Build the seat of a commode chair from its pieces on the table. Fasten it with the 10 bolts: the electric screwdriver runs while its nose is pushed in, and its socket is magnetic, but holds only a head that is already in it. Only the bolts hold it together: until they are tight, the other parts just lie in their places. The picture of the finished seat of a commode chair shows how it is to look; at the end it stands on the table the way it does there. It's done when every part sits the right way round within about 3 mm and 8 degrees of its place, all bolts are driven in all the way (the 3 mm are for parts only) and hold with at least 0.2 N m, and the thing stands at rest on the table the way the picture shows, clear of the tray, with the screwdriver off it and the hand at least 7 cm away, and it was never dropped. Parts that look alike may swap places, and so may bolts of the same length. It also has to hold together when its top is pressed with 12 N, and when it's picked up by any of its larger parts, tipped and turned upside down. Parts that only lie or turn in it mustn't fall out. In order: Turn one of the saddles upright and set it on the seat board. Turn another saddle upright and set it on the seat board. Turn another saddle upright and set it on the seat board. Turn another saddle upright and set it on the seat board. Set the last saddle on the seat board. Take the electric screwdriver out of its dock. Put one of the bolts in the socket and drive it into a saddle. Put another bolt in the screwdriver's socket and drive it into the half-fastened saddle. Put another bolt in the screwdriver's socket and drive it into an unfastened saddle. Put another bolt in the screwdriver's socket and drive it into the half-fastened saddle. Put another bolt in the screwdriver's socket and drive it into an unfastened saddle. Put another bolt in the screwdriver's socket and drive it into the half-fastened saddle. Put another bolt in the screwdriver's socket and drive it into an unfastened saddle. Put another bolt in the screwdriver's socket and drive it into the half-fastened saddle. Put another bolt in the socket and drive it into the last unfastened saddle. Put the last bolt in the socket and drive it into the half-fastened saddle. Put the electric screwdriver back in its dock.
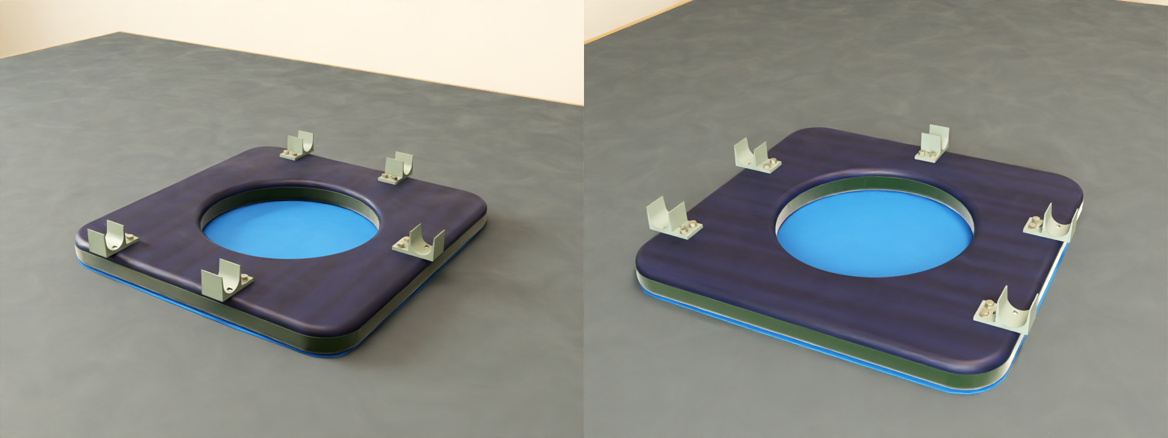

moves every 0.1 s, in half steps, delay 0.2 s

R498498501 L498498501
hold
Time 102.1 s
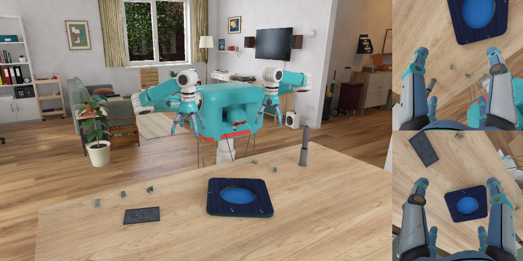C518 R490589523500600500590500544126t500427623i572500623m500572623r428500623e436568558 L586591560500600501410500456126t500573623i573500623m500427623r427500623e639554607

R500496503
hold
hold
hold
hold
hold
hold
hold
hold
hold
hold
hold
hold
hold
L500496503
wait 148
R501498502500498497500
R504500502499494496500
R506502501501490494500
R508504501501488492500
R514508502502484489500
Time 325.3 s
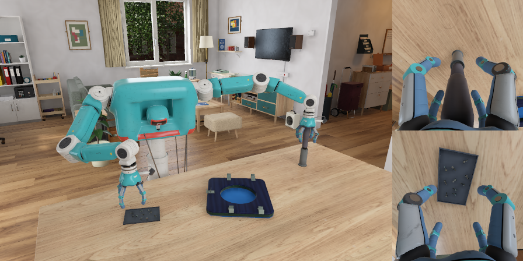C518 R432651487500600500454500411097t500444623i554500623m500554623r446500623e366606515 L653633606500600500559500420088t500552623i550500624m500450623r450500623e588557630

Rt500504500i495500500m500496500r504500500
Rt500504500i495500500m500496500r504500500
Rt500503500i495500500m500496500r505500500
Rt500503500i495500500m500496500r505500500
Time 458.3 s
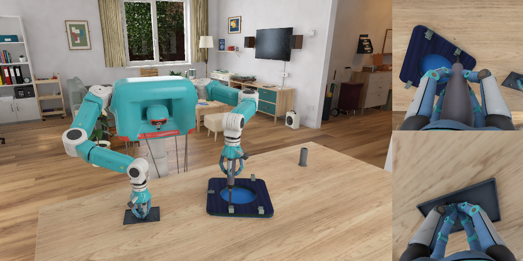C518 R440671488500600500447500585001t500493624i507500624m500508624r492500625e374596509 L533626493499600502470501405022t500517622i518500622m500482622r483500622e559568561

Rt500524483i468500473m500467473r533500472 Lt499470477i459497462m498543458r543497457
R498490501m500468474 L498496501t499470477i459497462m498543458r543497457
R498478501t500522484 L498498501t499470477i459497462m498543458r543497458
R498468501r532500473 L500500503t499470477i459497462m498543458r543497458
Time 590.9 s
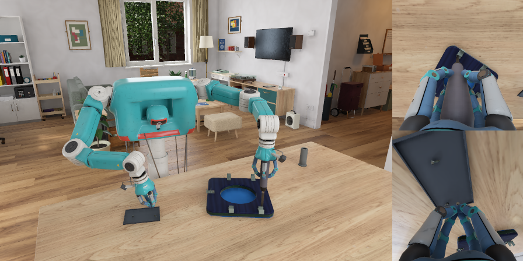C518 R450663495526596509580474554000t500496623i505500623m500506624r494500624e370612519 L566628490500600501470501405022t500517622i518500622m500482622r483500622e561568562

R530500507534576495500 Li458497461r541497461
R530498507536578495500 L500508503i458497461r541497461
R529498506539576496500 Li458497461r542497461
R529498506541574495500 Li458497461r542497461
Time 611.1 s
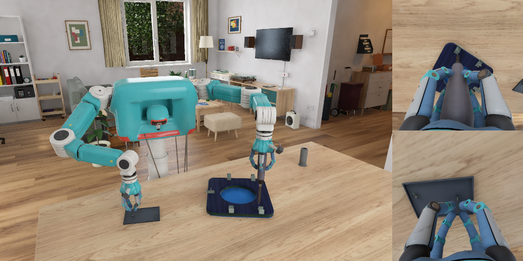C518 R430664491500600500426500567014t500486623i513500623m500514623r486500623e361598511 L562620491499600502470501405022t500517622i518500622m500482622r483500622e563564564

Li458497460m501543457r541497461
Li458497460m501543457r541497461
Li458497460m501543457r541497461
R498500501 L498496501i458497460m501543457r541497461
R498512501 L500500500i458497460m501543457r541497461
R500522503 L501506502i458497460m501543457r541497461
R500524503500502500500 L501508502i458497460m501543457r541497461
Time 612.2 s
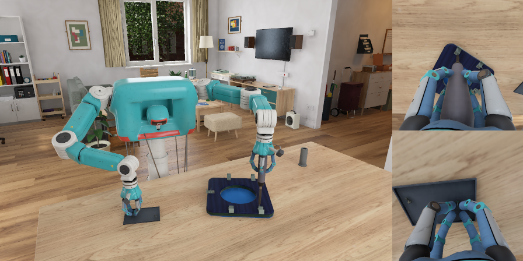C518 R430670492500600500427500568014t500486623i513500623m500514623r486500623e362600512 L563623491499600502470501405022t500517622i518500622m500482622r483500622e562565563

L500504503i458497460m501543457r541497461
R500498503 L498502501i458497460m501543457r541497461
L500500500i458497460m501543457r541497461
Li458497460m501543457r541497461
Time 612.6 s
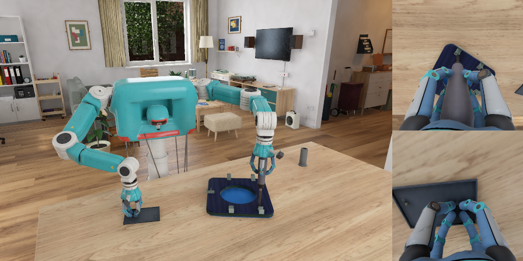C518 R430672491500600500427500568014t500486623i513500623m500514623r486500623e363601512 L563625491499600502470501405022t500517622i518500622m500482622r483500622e562566563

L500496503i458497460m501543457r541497461
L496494505i458497460m501543457r541497461
L495494504i458497460m501543457r541497461
Li458497460m501543457r541497461
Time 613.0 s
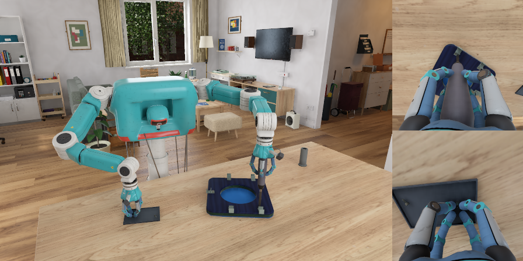C518 R430672492500600500427500568014t500486623i513500623m500514623r486500623e363601512 L563626491499600502470501405022t500517622i518500622m500482622r483500622e562567563

L498496501i458497460m501543457r541497461
L501496502i458497460m501543457r541497461
L502496503i458497460m501543457r541497461
Li458497460m501543457r541497461
L500496503i458497460m501543457r541497461
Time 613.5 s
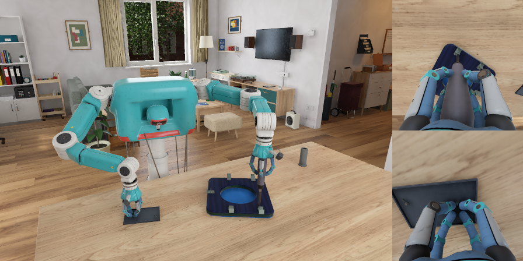C518 R430672492500600500427500568014t500486623i513500623m500514623r486500623e363601512 L563626491499600502470501405022t500517622i518500622m500482622r483500622e562567563

L498496501i458497460m501543457r541497461
L497496500i458497460m501543457r541497461
Li458497460m501543457r541497461
Rt500500501 Li458497460m501543457r541497461
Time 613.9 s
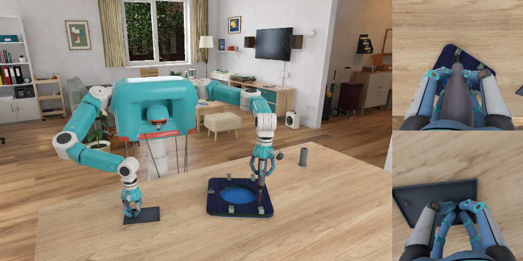C518 R430672492500600500427500568014t500486623i513500623m500514623r486500623e363601512 L563626491499600501470501405022t500517622i518500622m500482622r483500622e562567563

Li458497460m501543457r541497461
L500494503i458497460m501543457r541497461
Li458497460m501543457r541497461
Li458497460m501543457r541497461
Li458497460m501543457r541497461
Li458497460m501543457r541497461
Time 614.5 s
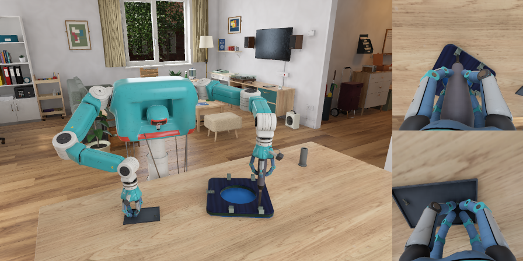C518 R430671492500600500427500568013t500487624i513500623m500514623r486500623e363601512 L563626491499600502470501405022t500517622i518500622m500482622r483500622e562567563

Li458497460m501543457r541497461
Rt500499500 Li458497460m501543457r541497461
Rt500506499i496500500m500495500r504500500 Li458497460m501543457r541497461
Li458497460m501543457r541497461
Ri495500500r505500500 Li458497460m501543457r541497461
Rt500505500i495500500m500495500r505500500 Li458497460m501543457r541497461
Ri495500500m500495500r505500500 Li458497460m501543457r541497461
Rt500504500i495500500m500495500r505500500 Li458497460m501543457r541497461
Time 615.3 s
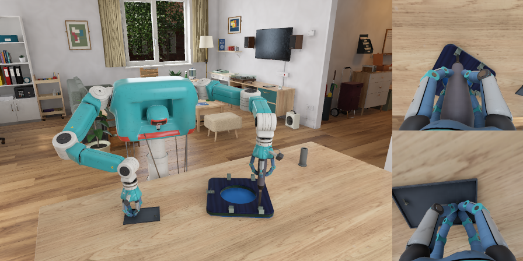C518 R430672492500600500427500568004t500492623i510500623m500510623r490500623e363601512 L563626491499600502470501405022t500517622i518500622m500482622r483500622e562567563

Rt500504500i494500500m500495500r506500500 Li458497460m501543457r541497461
Rt500508495i488500493m500488493r512500493 Li458497460m501543457r541497461
Rt500517489i476500483m500476483r524500483 Li458497460m501543457r541497461
Rt500524482i468500472m500467472r533500472 Li458497460m501543457r541497461
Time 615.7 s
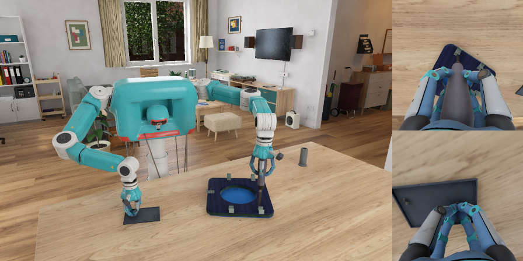C518 R430671492500600500427500568000t500494624i508500625m500507625r492500625e363601512 L563626491499600502470501405022t500517622i518500622m500482622r483500622e562567563

Li458497460m501543457r541497461
R501490502i469500474m500468473 L500496503i458497460m501543457r541497461
R501480502 L500498503i458497460m501543457r541497461
R500470500 L500500503i458497460m501543457r541497461
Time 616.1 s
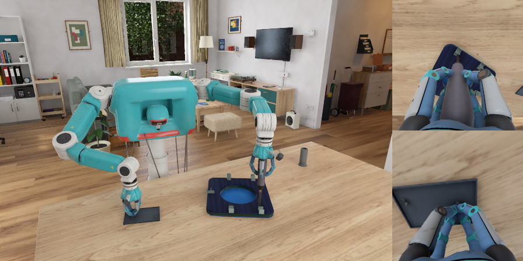C518 R430671492500600500427500568000t500496623i505500623m500506623r494500623e363601512 L563626491499600502470501405022t500517622i518500622m500482622r483500622e562567563

R498466501 L500500503i458497460m501543457r541497461
R498466501 L498500501i458497460m501543457r541497461
R498472501 L498500501i458497460m501543457r541497461
R501482502 Li458497460m501543457r541497461
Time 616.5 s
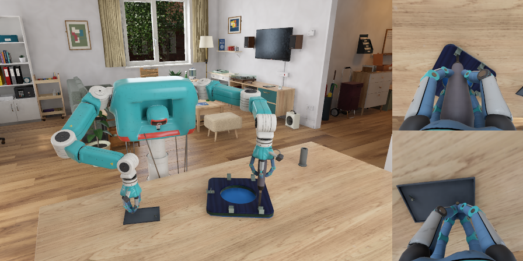C518 R430666492500600500427500568000t500496623i505500623m500506623r494500623e362599511 L563627491499600502470501405022t500517622i518500622m500482622r483500622e562567563

Li458497460m501543457r541497461
R500496500 Li458497460m501543457r541497461
Li458497460m501543457r541497461
Li458497460m501543457r541497461
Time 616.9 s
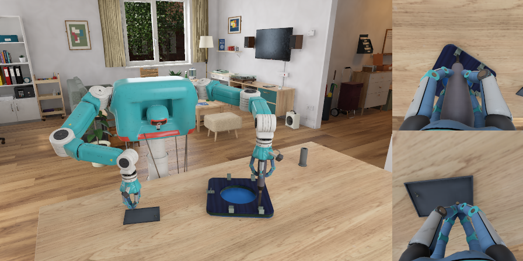C518 R430663491500600500427500568000t500496623i505500623m500506623r494500623e361597511 L563627491499600502470501405022t500517622i518500622m500482622r483500622e562568563

Li458497460m501543457r541497461
Li458497460m501543457r541497461
Li458497460m501543457r541497461
Li458497460m501543457r541497461
Li458497460m501543457r541497461
Li458497460m501543457r541497461
Li458497460m501543457r541497461
Li458497460m501543457r541497461
Li458497460m501543457r541497461
Li458497460m501543457r541497461
R504498502502512499500 L501502502i458497460m501543457r541497461
R514498505504536495500 L501504502i458497460m501543457r541497461
R522498506506560491500 L501506502i458497460m501543457r541497461
R526498505506574488500 Li458497460m501543457r541497461
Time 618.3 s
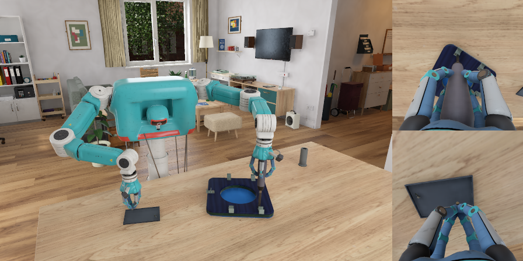C518 R431663492502600501436500577000t500496623i505500623m500506623r494500623e362598511 L563627491499600501470501405022t500517622i518500622m500482622r483500622e562568563

R529498506509580488500 L501506504i458497460m501543457r541497461
R530498507513584488500 Li458497460m501543457r541497461
R532498506514586489500 L500506503i458497460m501543457r541497461
R531500505518586491500 L498506504i458497460m501543457r541497461
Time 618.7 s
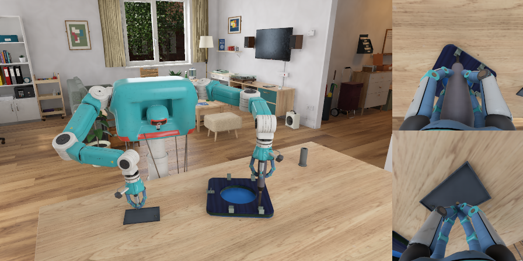C518 R437663493511599504482498598000t500496623i505500623m500506623r494500623e363602513 L563628491499600501470501405022t500517622i518500622m500482622r483500622e562568563

R532498506520584490500 L497506502i458497460m501543457r541497461
R532498506521584492500 L500506500i458497460m501543457r541497461
R532498506524584492500e518534524 Li458497460m501543457r541497461
R529498506527582493500 L501506502i458497460m501543457r541497461
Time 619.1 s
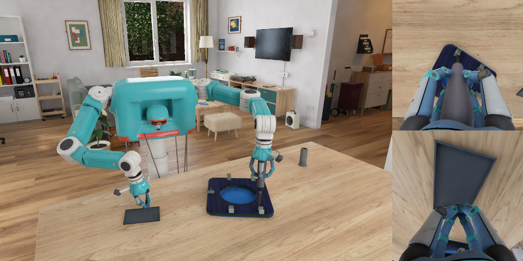C518 R444663494522597507545484588000t500496623i505500623m500506623r494500623e365609516 L563628491500600501470501405022t500517622i518500622m500482622r483500622e562568563

R529498506531584495500 Li458497460m501543457r541497461
R531498505531582495500 L500506503i458497460m501543457r541497461
R532498506534580495500 L500506503i458497460m501543457r541497461
R530498507536580495500 Li458497460m501543457r541497461
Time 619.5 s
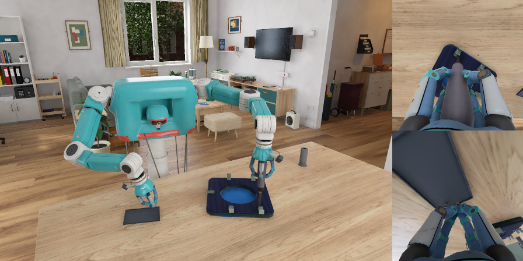C518 R452663495532594511586466538000t500496623i505500623m500506623r494500623e369616521 L563628491499600501470501405022t500517622i518500622m500482622r483500622e561568563

R530498507539580496500 Li458497460m501543457r541497461
R532498506540578497500 L500506503i458497460m501543457r541497461
R531500505542576499500 Li458497460m501543457r541497461
R531498505544576500500 Li458497460m501543457r541497461
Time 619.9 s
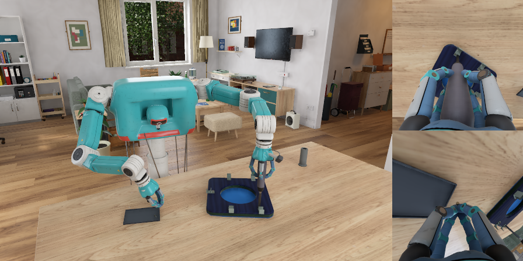C518 R460664497544589514586463465000t500496623i505500623m500506623r494500623e375623528 L563628491500600501470501405022t500517622i518500622m500482622r483500622e562568563

R530500507547576500500 L500506503i458497460m501543457r541497461
R532500506549574499500 Li458497460m501543457r541497461
R532500506550570500500 Li458497460m501543457r541497461
R531498505553570501500 L501506502i458497460m501543457r541497461
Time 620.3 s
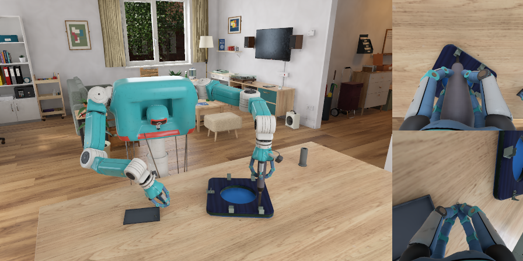C518 R466664498552584517556482419000t500496623i505500623m500506623r494500623e380626532 L563629491500600501470501405022t500517622i518500622m500482622r483500622e562568563

R531498505554568502500 Li458497460m501543457r541497461
R529498506554564502500 L500506503i458497460m501543457r541497461
R528498507550558503500 Li458497460m501543457r541497461
R524498505544548502500 L501508504i458497460m501543457r541497461
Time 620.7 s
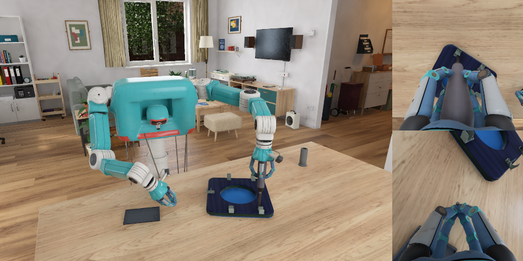C518 R473664499561577520507520402000t500496623i505500623m500506623r494500623e388630538 L563629491499600501470501405022t500517622i518500622m500482622r483500622e562568563

R517498503534536502500 Li458497460m501543457r541497461
R507498502516518501500 Li458497460m501543457r541497461
L501506502i458497460m501543457r541497461
R500496500 Li458497460m501543457r541497461
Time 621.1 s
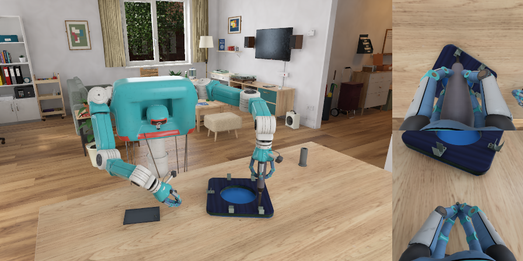C518 R478665500566572521476547415000t500496623i505500623m500506623r494500623e393631542 L563629491499600501470501405022t500517622i518500622m500482622r483500622e562568563

L500506503i458497460m501543458r541497461
Li458497460m501543457r541497461
L500508503i458497460m501543457r541497461
Li458497460m501543457r541497461
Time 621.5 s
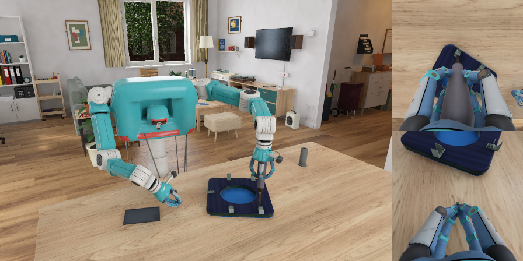C518 R478665500567572521476547415000t500496623i505500623m500506623r494500623e393631542 L563629491499600501470501405022t500517622i518500622m500482622r483500622e562568563

Li458497460m501543458r541497461
Li458497460m501543458r541497461
Li458497460m501543457r541497461
Li458497460m501543457r541497461
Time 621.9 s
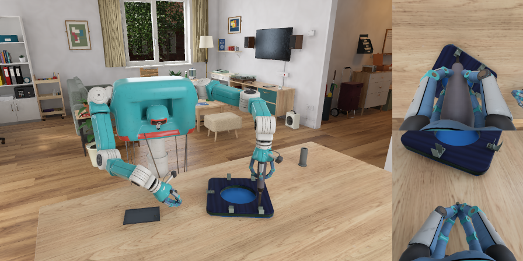C518 R478664500566572521476547415000t500496623i505500623m500506623r494500623e393631542 L563629491500600501470501405022t500517622i518500622m500482622r483500622e562568563

Li458497460m501543457r541497461
Li458497460m501543458r541497461
Li458497460m501543458r541497461
Li458497460m501543457r541497461
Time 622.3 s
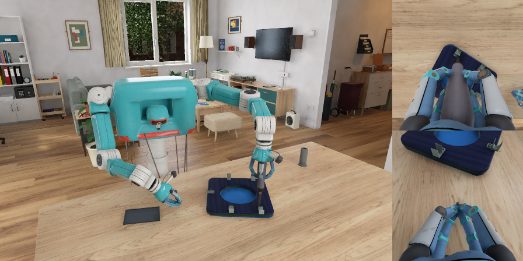C518 R478664500566572521476547415000t500496623i505500623m500506623r494500623e393631542 L563629491500600501470501405022t500517622i518500622m500482622r483500622e562568563

Li458497460m501543457r541497461
Li458497460m501543457r541497461
Li458497460m501543458r541497461
Li458497460m501543458r541497461
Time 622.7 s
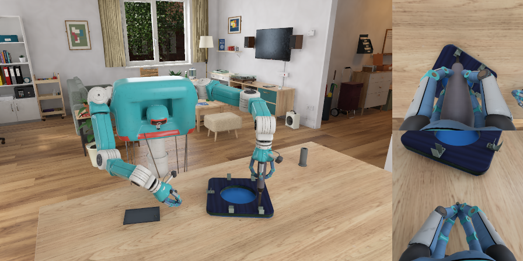C518 R478665500566572521476547415000t500496623i505500623m500506623r494500623e393631542 L563629491500600501470501405022t500517622i518500622m500482622r483500622e562568563

Li458497460m501543457r541497461
Li458497460m501543457r541497461
Li458497460m501543457r541497461
Li458497460m501543458r541497461
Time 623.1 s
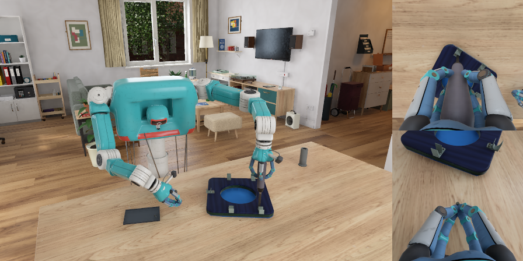C518 R478665500566572521476547415000t500496623i505500623m500506623r494500623e393631542 L563629491500600501470501405022t500517622i518500622m500482622r483500622e562568563

Li458497460m501543458r541497461
Li458497460m501543457r541497461
Li458497460m501543457r541497461
Li458497460m501543457r541497461
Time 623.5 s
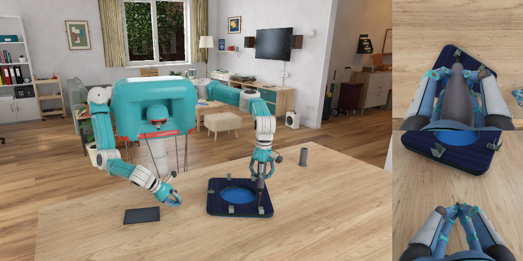C518 R478664500566572521476547415000t500496623i505500623m500506623r494500623e393631542 L563629491500600501470501405022t500517622i518500622m500482622r483500622e562568563

Li458497460m501543458r541497461
Li458497460m501543458r541497461
Li458497460m501543457r541497461
Li458497460m501543457r541497461
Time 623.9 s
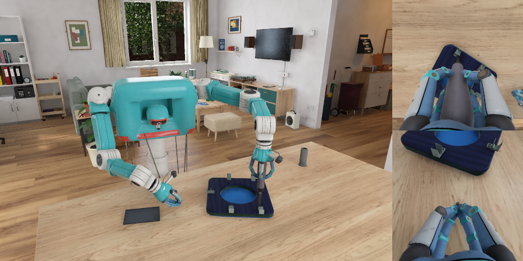C518 R478664500566572521476547415000t500496623i505500623m500506623r494500623e393631542 L563629491500600501470501405022t500517622i518500622m500482622r483500622e562568563

Li458497460m501543457r541497461
Li458497460m501543458r541497461
Li458497460m501543458r541497461
Li458497460m501543457r541497461
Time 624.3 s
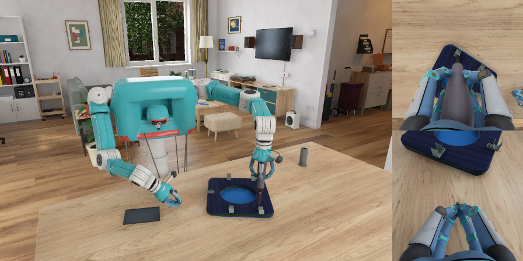C518 R478664500566572521476547415000t500496623i505500623m500506623r494500623e393631542 L563629491500600501470501405022t500517622i518500622m500482622r483500622e562568563

Li458497460m501543457r541497461
L501506502i458497460m501543457r541497461
L501490502i458497460m501543458r541497461
L500468503i458497460m501543458r541497461
L485450506501486504500i458497460m501543457r541497461
L462434513497468510500i458497460m501543457r541497461
